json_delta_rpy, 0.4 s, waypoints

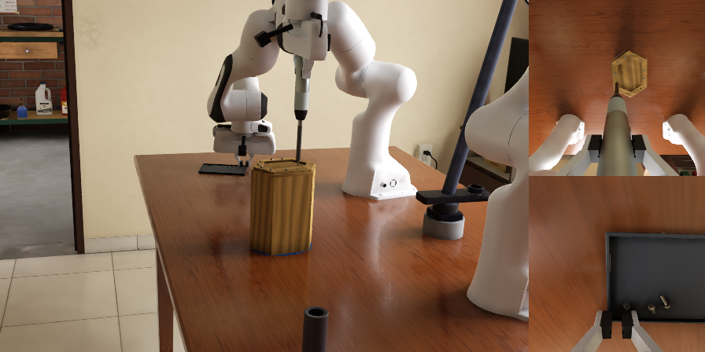R 370 -641 20, -1 -1 -100, 95 -30 0, 10. L 408 46 420, 2 0 -100, 0 -100 0, 31. Camera 859 1435 626, -25 -92 -29, -97 25 3

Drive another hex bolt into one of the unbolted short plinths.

{"right": {"position": {"x": 1.3, "y": 4.5, "z": 1.7}}, "left": {"position": {"x": 0.0, "y": 0.1, "z": 0.9}, "grip": 0.27}}
